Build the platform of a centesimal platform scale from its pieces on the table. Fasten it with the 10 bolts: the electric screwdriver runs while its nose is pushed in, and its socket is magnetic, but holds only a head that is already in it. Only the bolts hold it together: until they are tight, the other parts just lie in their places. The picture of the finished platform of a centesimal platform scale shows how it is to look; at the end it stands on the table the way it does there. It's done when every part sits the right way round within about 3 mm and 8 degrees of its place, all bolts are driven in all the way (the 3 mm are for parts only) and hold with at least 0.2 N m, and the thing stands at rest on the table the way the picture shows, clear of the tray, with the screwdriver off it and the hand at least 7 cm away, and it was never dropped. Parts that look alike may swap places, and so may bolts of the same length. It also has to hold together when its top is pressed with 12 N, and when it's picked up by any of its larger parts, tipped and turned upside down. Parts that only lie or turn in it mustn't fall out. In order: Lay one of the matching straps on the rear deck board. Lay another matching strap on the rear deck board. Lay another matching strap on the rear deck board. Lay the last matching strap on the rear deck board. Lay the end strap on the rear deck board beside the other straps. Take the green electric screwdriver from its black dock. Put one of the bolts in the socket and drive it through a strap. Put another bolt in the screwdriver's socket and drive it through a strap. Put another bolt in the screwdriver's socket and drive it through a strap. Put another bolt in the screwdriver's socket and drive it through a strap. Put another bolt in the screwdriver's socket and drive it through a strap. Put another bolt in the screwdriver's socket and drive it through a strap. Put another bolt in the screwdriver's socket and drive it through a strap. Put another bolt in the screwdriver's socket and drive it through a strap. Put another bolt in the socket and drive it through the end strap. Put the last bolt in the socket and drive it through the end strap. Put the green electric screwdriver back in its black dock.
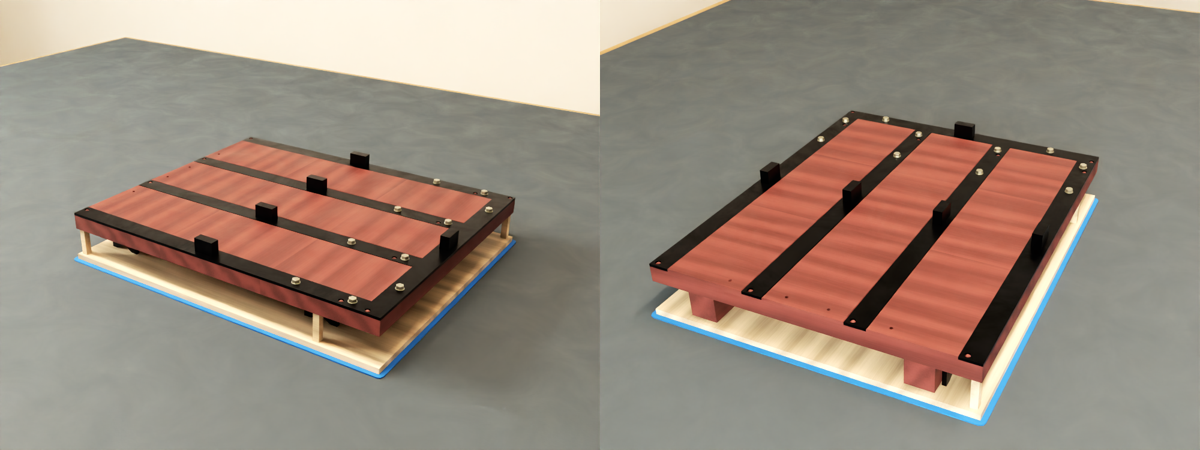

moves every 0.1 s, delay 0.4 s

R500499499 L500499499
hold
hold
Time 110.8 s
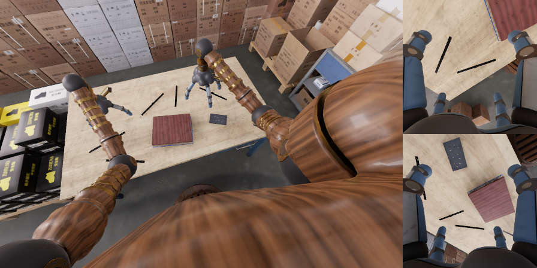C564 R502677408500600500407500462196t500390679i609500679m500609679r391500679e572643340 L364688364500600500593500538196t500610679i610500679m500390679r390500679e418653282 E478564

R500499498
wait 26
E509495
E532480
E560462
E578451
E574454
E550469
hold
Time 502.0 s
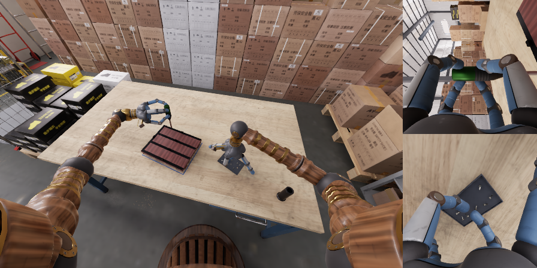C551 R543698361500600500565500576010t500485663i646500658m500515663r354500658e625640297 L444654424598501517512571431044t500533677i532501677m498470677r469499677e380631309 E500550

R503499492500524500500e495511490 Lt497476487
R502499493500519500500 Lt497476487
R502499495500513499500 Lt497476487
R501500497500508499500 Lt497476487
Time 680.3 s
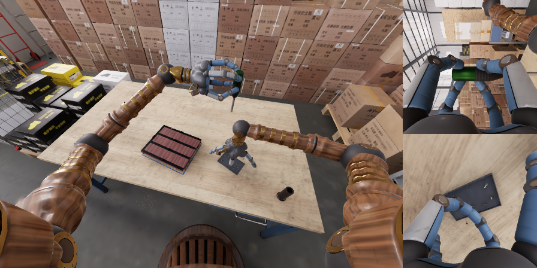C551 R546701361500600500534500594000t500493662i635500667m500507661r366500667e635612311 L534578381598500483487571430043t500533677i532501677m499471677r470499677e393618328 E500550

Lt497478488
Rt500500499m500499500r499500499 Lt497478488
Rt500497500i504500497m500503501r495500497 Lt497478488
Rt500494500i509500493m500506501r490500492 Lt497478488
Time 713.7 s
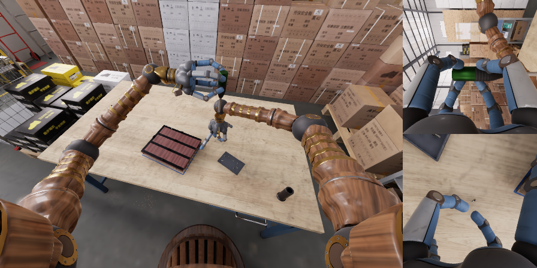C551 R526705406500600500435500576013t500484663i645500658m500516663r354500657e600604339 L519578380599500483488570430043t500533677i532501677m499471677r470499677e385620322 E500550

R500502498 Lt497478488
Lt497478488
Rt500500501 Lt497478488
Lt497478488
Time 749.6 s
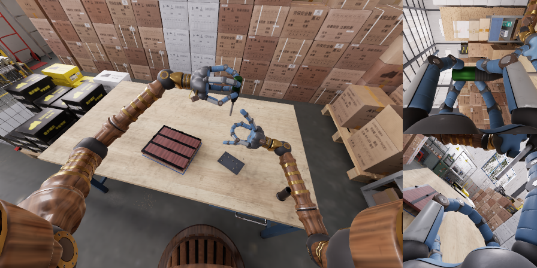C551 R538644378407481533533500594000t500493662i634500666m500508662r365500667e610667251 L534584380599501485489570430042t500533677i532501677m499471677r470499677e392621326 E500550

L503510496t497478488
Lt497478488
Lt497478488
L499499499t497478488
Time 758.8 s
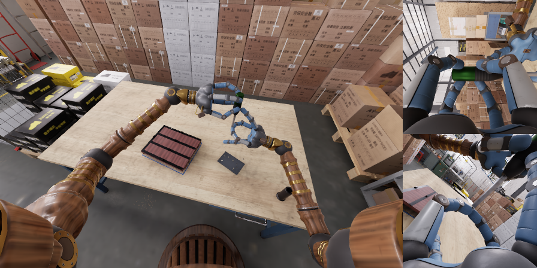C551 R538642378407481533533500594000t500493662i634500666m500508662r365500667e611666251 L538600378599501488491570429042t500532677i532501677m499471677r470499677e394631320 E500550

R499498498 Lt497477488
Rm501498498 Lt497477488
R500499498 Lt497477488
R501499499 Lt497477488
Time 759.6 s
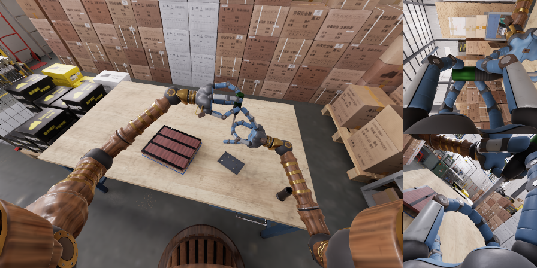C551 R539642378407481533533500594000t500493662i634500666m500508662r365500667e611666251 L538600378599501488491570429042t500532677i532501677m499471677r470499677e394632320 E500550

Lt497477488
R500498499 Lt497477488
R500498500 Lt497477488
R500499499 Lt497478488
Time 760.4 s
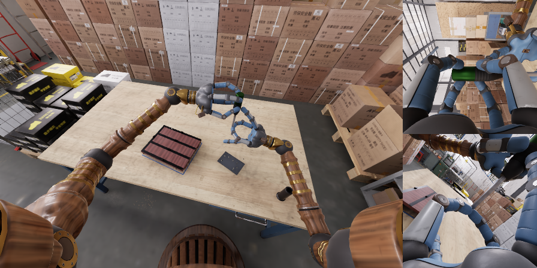C551 R539641378407481533533500594000t500493662i634500666m500508662r365500667e611666251 L538600378599501488491570429042t500532677i532501677m499471677r470499677e394632320 E500550

R499506499 Lt497477488
R499505499 Lt497477488
R500502499 Lt497477488
R500501499 Lt497477488
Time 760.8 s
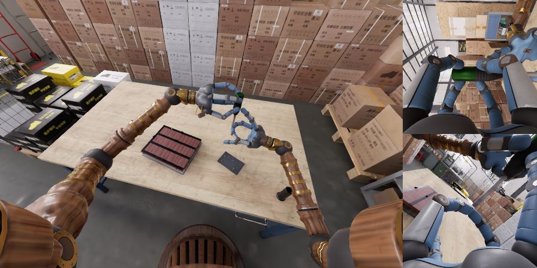C551 R539643378407481533533500594000t500493662i634500666m500508662r365500667e611666251 L538600378599501488491570429042t500532677i532501677m499471677r470499677e394632320 E500550

Lt497477488
Lt497477488
Lt497477488
Lt497477488
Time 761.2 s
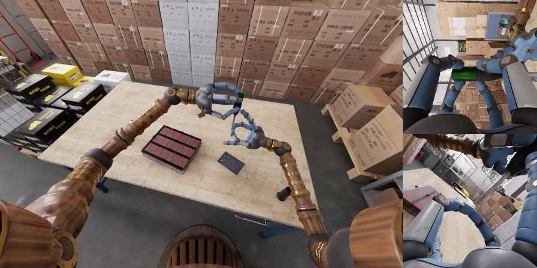C551 R539645378407481533533500594000t500493662i634500666m500508662r365500667e610667251 L538600378599501488491570429042t500532677i532501677m499471677r470499677e394632320 E500550

Lt497477488
Lt497477488
Lt497477488
Lt497477488
Rm500498498 Lt497477488
Lt497477488
Lt497477488
Lt497477488
Lt497477488
Lt497477488
Lt497477488
Lt497477488
Lt497477488
Lt497477488
Lt497477488
Lt497477488
Lt497477488
Lt497477488
Lt497477488
Lt497477488
Lt497477488
Lt497477488
Lt497477488
Lt497477488
Lt497477488
Lt497477488
Lt497477488
Lt497477488
Lt497477488
Lt497477488
Lt497477488
Lt497477488
Lt497477488
Lt497477488
Lt497477488
Rm499498499 Lt497477488
Lt497477488
Lt497477488
Lt497477488
Lt497477488
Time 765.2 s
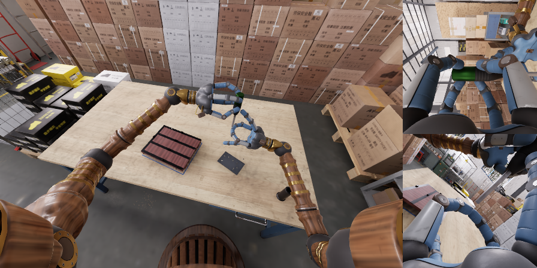C551 R539645378407481533533500594000t500493662i634500666m500508662r365500667e610667251 L538600378599501488491570429042t500532677i532501677m499471677r470499677e394631320 E500550

Lt497477488
Lt497477488
Lt497477488
Lt497477488
Rm500498498 Lt497477488
Lt497477488
Lt497477488
Lt497477488
Lt497477488
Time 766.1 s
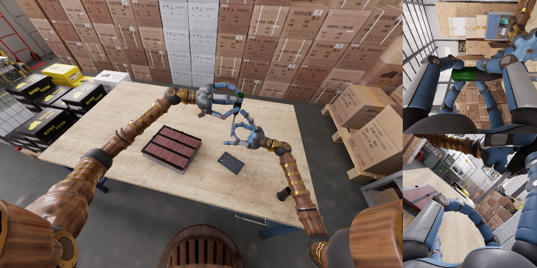C551 R539645378407481533533500594000t500493662i634500666m499508662r365500667e610667251 L538600378599501488491570429042t500532677i532501677m499471677r470499677e394631320 E500550

Lt497477488
Lt497477488
Lt497477488
Lt497477488
Lt497477488
Lt497477488
Lt497477488
Rm501498498 Lt497477488
L499499498500497500500t497477488
L499499498500495500500t497477488
L498498497500493500500t497477488e489498495
L498498497500490500500t497477488
L498499497500489500500t497477488
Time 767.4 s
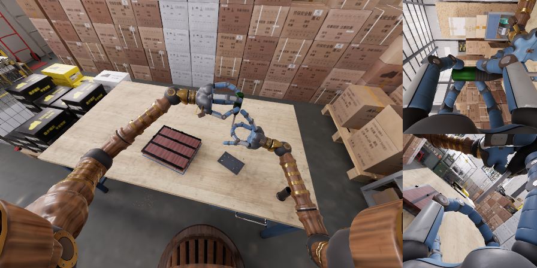C551 R539645378407481533533500594000t500493662i634500666m500508662r365500667e610667251 L538600378599501488491570429042t500532677i532501677m499471677r470499677e394631320 E500550

L499499497500489500500t497477488
Rm500498499 L499499497500488500500t497477488
L499499497500488500500t497477488e477475503
L499499497500490500500t497477488e481474506
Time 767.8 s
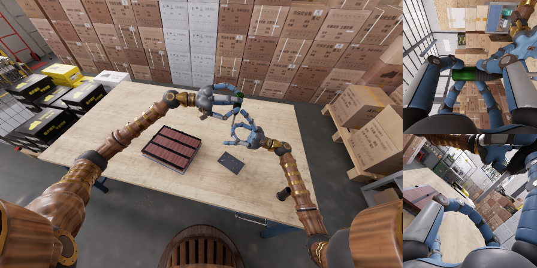C551 R539645378407481533533500594000t500493662i634500666m500508662r365500667e610667251 L538600378600501500499569428042t500532677i532501677m499471677r470499677e389631317 E500550

Rt500501500 L499498496500492500500t497477488e489483504
L500498496501494500500t497477488
L500498496500496500500t497477488
Rm500498498 L500498498500498500500t497477488
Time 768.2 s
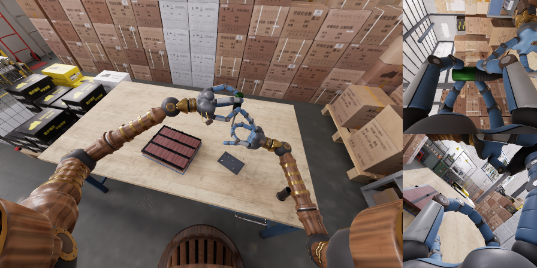C551 R539645378407481533533500594000t500493662i634500666m500508662r365500667e610667251 L538600378598502518512569429042t500532677i532501677m499471677r470499677e380624316 E500550

Lt497477488
Lt497477488
L499499498t497477488
Lt497477488
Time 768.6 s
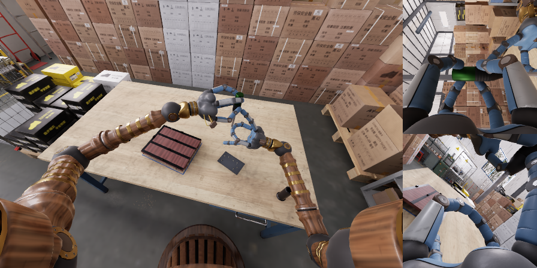C551 R539645378407481533533500594000t500493662i634500666m500508662r365500667e610667251 L538600377596501527518570431042t500532677i532501677m499471677r470499677e378623315 E500550

Lt497477488
Lt497477488
Lt497477488
Lt497477488
Lt497477488
Lt497477488
Lt497477488
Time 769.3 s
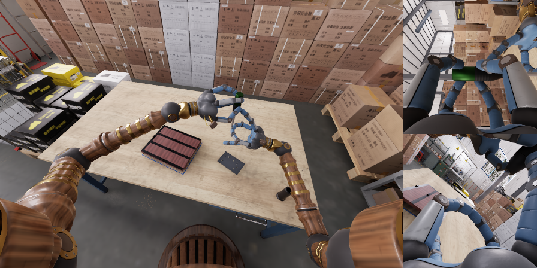C551 R539645378407481533533500594000t500493662i634500666m500508662r365500667e610667251 L538600377596502527519570431042t500532677i532501677m499471677r470499677e378624315 E500550

Lt497477488
Lt497477488
Lt497477488
Lt497477488
Lt497477488
Lt497477488
Lt497477488
Lt497477488
Lt497477488
Lt497477488
Lt497477488
Lt497477488
Lt497477488
Lt497477488
Lt497477488
Lt497477488
Lt497477488
Lt497477488
Lt497477488
Lt497477488
Lt497477488
Lt497477488
Lt497477488
Lt497477488
Lt497477488
Lt497477488
Lt497477488
Lt497477488
Lt497477488
Lt497477488
Lt497477488
Lt497477488
Lt497477488
Lt497477488
Lt497477488
Lt497477488
Lt497477488
Lt497477488
Lt497477488
Lt497477488
Lt497477488
Lt497477488
Lt497477488
Lt497477488
Lt497477488
Lt497477488
Lt497477488
Lt497477488
Lt497477488
Lt497477488
Lt497477488
Lt497477488
Lt497477488
Lt497477488
Lt497477488
Lt497477488
Lt497477488
Lt497477488
Lt497477488
Lt497477488
Lt497477488
Lt497477488
Lt497477488
Lt497477488
Lt497477488
Lt497477488
Lt497477488
Lt497477488
Lt497477488
Lt497477488
Lt497477488
Lt497477488
Lt497477488
R498497498e503498501 Lt497477488
R497494498 Lt497477488
R497493498 Lt497477488
R497493498 Lt497477488
R498495498 Lt497477488
R499497499 Lt497477488
R500498499 Lt497477488
R499498499 Lt497477488
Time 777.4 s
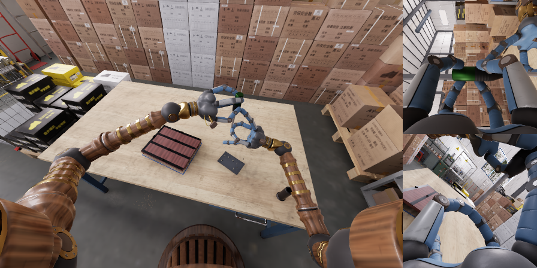C551 R538643377407481533533500594000t500493662i634500666m500508662r365500667e611666251 L538600377596502527519570431042t500532677i532501677m499471677r470499677e378624315 E500550

R499498499 Lt497477488
R500498500 Lt497477488
R500498499 Lt497477488
R499498498 Lt497477488
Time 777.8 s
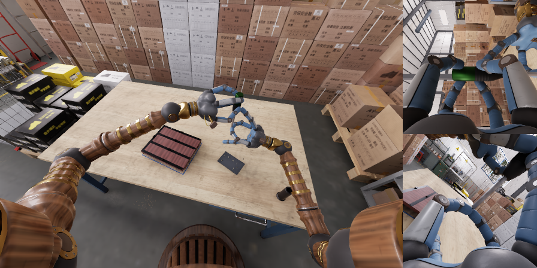C551 R538642377407481533533500594000t500493662i634500666m500508662r365500667e611666251 L538600377596502527519570431042t500532677i532501677m499471677r470499677e378624315 E500550

Lt497477488
R500499498 Lt497477488
R500499499 Lt497477488
R499498500 Lt497477488
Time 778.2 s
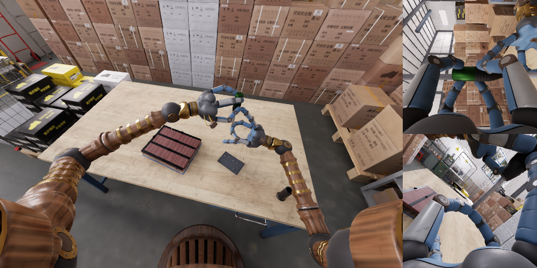C551 R538641378407481533533500594000t500493662i634500666m500508662r365500667e611666251 L538600377596502527519570431042t500532677i532501677m499471677r470499677e378624315 E500550

R498498499 Lt497477488
R500499497 Lt497477488
Lt497477488
R500498498 Lt497477488
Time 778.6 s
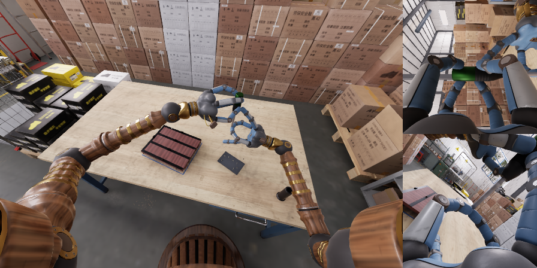C551 R538641378407481533533500594000t500493662i634500666m500508662r365500667e611666251 L538600377596502527519570431042t500532677i532501677m499471677r470499677e378624315 E500550

R499498499 Lt497477488
R500498500 Lt497477488
Lt497477488
R499500499 Lt497477488
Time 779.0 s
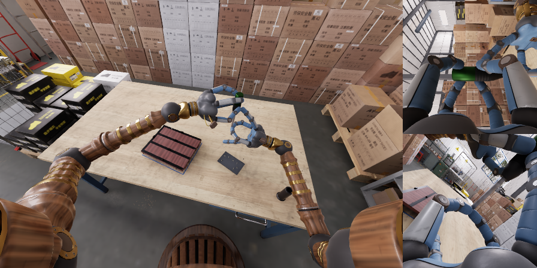C551 R538641377407481533533500594000t500493662i634500666m500509663r365500667e611666251 L538600377596502527519570431042t500532677i532501677m499471677r470499677e378624315 E500550

R499502498 Lt497477488
R500504498 Lt497477488
R500506499 Lt497477488
R500507499 Lt497477488
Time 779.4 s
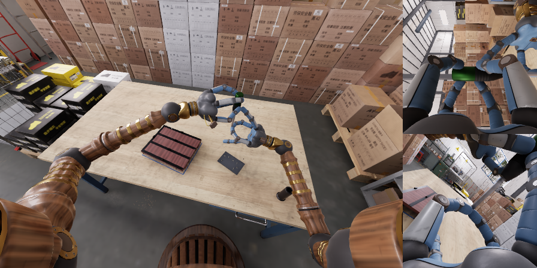C551 R538641378407481533533500594000t500493663i634500666m500509663r365500667e611666251 L538600377596501527519570431042t500532677i532501677m499471677r470499677e378624315 E500550

R499505498t500501499m500498499 Lt497477488
R500502498r501500500 Lt497477488
R500500499e504498502 Lt497477488
Lt497477488
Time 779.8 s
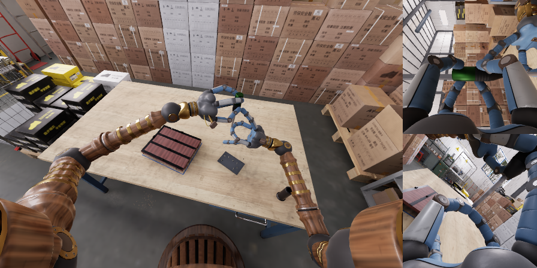C551 R538643377407481533533500594000t500493663i634500666m500508662r365500667e610667251 L538600377596502527519570431042t500532677i532501677m499471677r470499677e378624315 E500550

Lt497477488
Lt497477488
Lt497477488
Lt497477488
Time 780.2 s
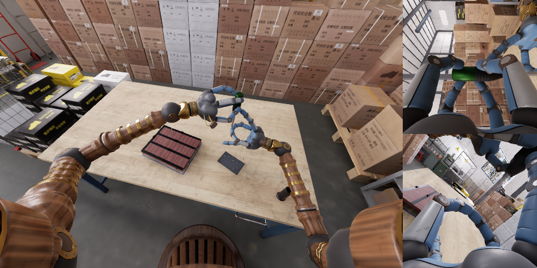C551 R538645377407481533533500594000t500493662i634500666m500507662r367500667e610667250 L538600377596502527519570431042t500532677i532501677m499471677r470499677e378624315 E500550

Lt497477488
Lt497477488
Lt497477488
Lt497477488
Lt497477488
Lt497477488
Lt497477488
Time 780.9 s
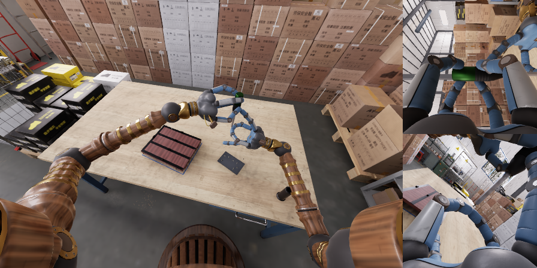C551 R538645377407481533533500594000t500493662i634500666m500507662r366500667e610667251 L538600377596502527519570431042t500532677i532501677m499471677r470499677e378624315 E500550

Lt497477488
Lt497477488
Lt497477488
Lt497477488
Lt497477488
Lt497477488
Lt497477488
Lt497477488
Lt497477488
Lt497477488
Lt497477488
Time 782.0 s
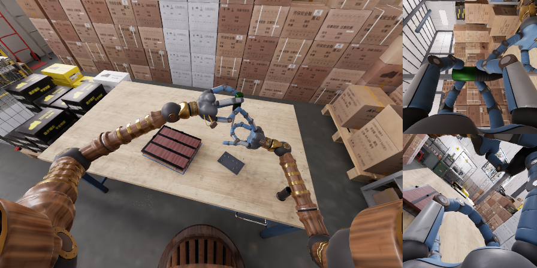C551 R538645377407481533533500594000t500493662i634500666m500507662r366500667e610667251 L538600377596502527519570431042t500532677i532501677m499471677r470499677e378624315 E500550

Lt497477488
Lt497477488
Lt497477488
Lt497477488
Lt497477488
Lt497477488
Lt497477488
Lt497477488
Lt497477488
Lt497477488
Lt497477488
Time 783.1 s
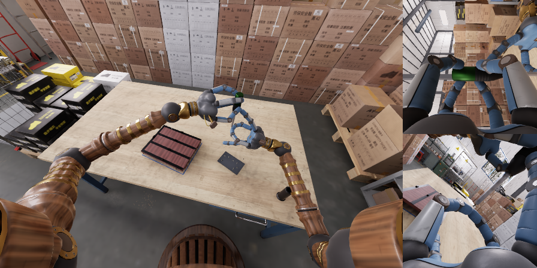C551 R538645377407481533533500594000t500493662i634500666m500507662r366500667e610667251 L538600377596502527519570431042t500532677i532501677m499471677r470499677e378624315 E500550

Lt497477488
Lt497477488
Lt497477488
Lt497477488
Lt497477488
Lt497477488
Lt497477488
Lt497477488
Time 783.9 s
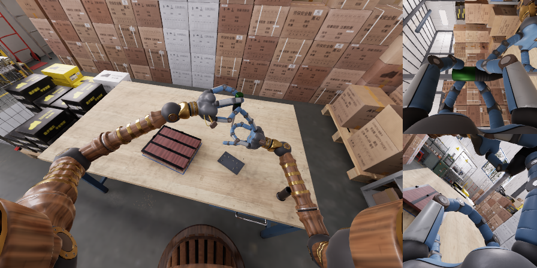C551 R538645377407481533533500594000t500493662i634500666m500507662r366500667e610667251 L538600377596502527519570431042t500532677i532501677m499471677r470499677e378624315 E500550

Lt497477488
Lt497477488
Lt497477488
Lt497477488
Lt497477488
Lt497477488
Lt497477488
Lt497477488
Lt497477488
Lt497477488
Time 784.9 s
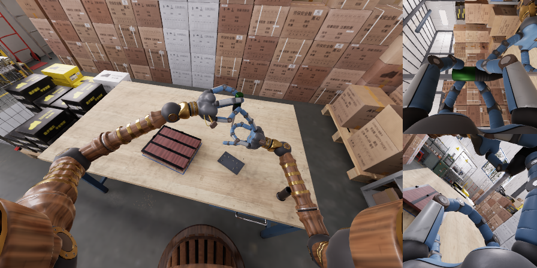C551 R538645377407481533533500594000t500493662i634500666m500507662r366500667e610667251 L538600377596502527519570431042t500532677i532501677m499471677r470499677e378624315 E500550

Lt497477488
Lt497477488
Lt497477488
Lt497477488
Lt497477488
Lt497477488
Lt497477488
Lt497477488
Lt497477488
Lt497477488
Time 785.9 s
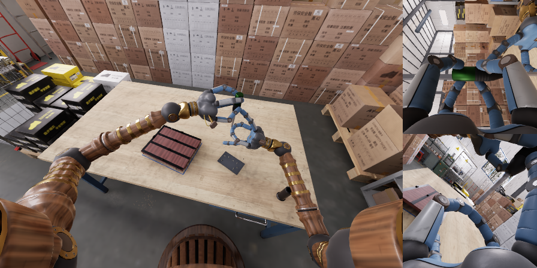C551 R538645377407481533533500594000t500493662i634500666m500507662r366500667e610667251 L538600377596502527519570431042t500532677i532501677m499471677r470499677e378624315 E500550

Lt497477488
Lt497477488
Lt497477487
Lt497477487
Lt497477488
Lt497477488
